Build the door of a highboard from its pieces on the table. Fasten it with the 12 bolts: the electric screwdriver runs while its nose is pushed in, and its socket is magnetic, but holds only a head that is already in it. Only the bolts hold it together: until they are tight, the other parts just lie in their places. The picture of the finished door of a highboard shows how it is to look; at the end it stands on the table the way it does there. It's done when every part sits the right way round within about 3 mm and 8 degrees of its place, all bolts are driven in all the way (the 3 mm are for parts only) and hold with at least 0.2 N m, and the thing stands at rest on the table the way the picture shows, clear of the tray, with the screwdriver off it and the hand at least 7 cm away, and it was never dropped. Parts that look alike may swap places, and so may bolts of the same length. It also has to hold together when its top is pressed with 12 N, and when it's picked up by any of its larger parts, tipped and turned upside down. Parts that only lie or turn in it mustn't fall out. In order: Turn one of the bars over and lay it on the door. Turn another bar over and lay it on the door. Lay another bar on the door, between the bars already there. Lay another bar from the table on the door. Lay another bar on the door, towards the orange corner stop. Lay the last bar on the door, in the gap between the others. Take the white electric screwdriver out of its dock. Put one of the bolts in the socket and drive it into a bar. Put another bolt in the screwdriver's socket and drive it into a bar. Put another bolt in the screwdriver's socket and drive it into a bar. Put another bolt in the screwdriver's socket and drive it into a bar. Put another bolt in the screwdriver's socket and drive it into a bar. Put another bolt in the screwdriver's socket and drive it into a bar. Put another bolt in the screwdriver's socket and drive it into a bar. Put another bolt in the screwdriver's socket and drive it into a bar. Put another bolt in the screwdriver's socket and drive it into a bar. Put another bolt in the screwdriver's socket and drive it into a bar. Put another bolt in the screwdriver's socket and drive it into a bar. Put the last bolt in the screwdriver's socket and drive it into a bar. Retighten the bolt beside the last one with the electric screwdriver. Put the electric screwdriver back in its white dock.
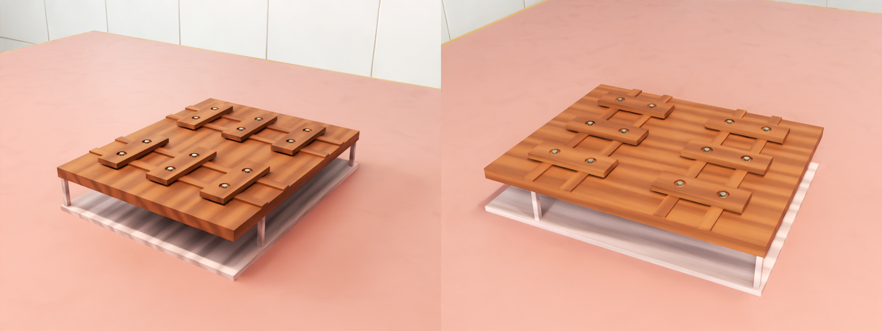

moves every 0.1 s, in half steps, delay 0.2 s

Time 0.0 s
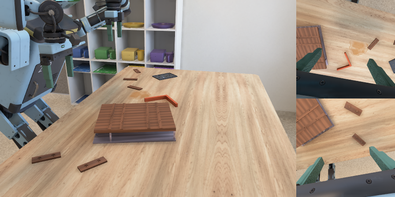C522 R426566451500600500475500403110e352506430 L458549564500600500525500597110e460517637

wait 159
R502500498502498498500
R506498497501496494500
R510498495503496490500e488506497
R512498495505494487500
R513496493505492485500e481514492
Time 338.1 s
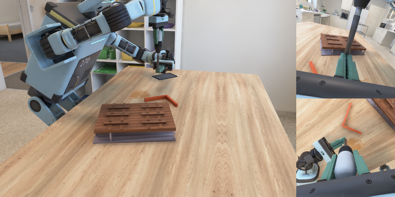C522 R511557579499600500443500418036e467521519 L511595579467508406406500534003e485599693

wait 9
R500500500
R500496500 L498498500498500500515
hold
hold
hold
R500494500 L500502502
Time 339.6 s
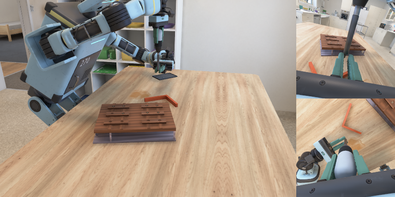C522 R511556579500600500443499418036e467521519 L511594579467507406406500534018e485599693

R498486500 L505502512
R496478498 L510500523
R490482485 L512502535503502494500
R483494468 L513504545507502487497
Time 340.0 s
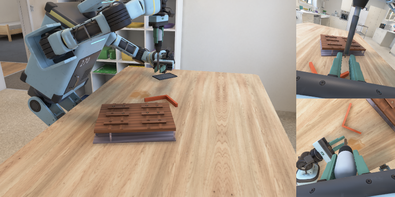C522 R511555579500600500443499418036e466520520 L512594580467507406406500534018e484598695

R470506447 L514512557513504471509
R461512430e472506420 L513520569519508454500
R454514420 L514524577524512443497
R449514419 L513526583528516439500
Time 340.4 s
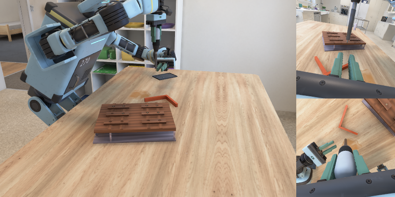C522 R506555570500600500443500418036e463520507 L514596592467520408408513536017e483593703

R449514417 L513526587530522441497
R451516415e447516419 L515528591530526443500e494450539
R451516415 L515526591531530445503
R449514415 L515522591531534449500
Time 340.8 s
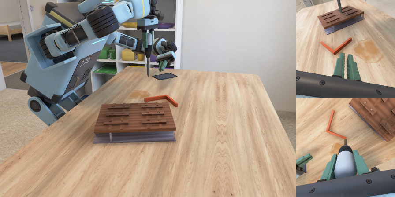C522 R496559552500600500443500418036e452524488 L517602610471553420427542554007e482582712

R449514413 L515522591533536450500
R449516413e427522433 L516524593535540452500
R449514415 L517526591536544458500
R449514417 L517528589536544462500
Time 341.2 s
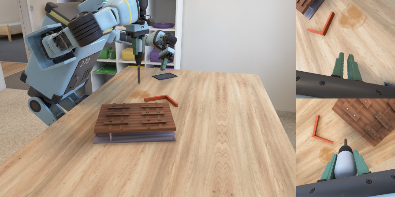C522 R485563533500600500443500418036e438530472 L521607631480580443464548580010e479574718

R449516417 L517534585539546466500
R449516415e413526457 L516538581539548468500
R451516415 L513542569538546474500
R451518419 L508544556534540480500
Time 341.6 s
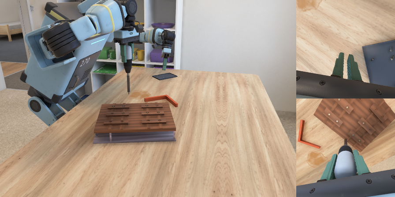C522 R473567514500600500443500418036e419536460 L525614650490596474506527596010e477570721

R456522428 L506536538527530487500
R463522437 L506524521517520492500
R473520454 L503512510510510497500
R483516474 L500506504
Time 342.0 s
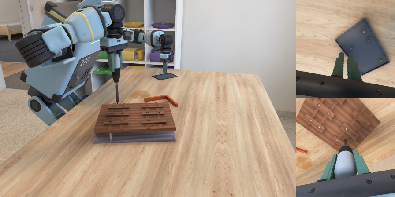C522 R463571497500600500443500418036e402543455 L526622661499600498535503594010e477571721

R493508489
hold
hold
hold
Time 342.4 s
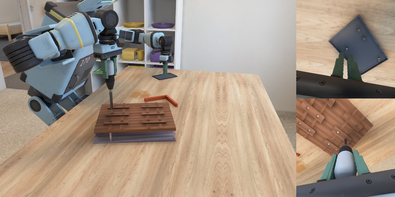C522 R460575491500600500443500418036e397544455 L527623662500600500537500593010e477571721

hold
hold
hold
hold
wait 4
